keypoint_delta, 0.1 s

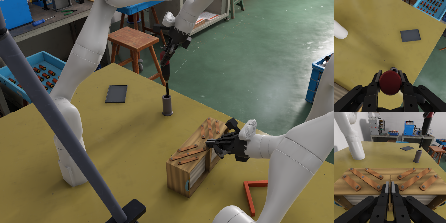R 123 801 889, -76 37 53, 57 0 82, 4. L -35 653 1236, -47 88 6, 12 -1 99, 35. Camera 945, -2 60 80, 100 4 0

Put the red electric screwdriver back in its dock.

R500503499497502496502502503 L500521516498498494496497524
